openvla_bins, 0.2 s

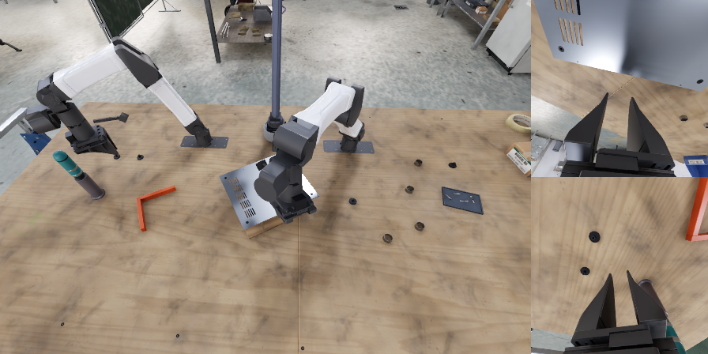R -539 -98 879, 6 64 76, 50 64 -58, 24. L 52 96 683, 10 81 58, 90 -32 29, 36. Camera 719, -4 -62 -78

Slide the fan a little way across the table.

103 117 150 129 143 148 83 125 133 131 128 127 125 122
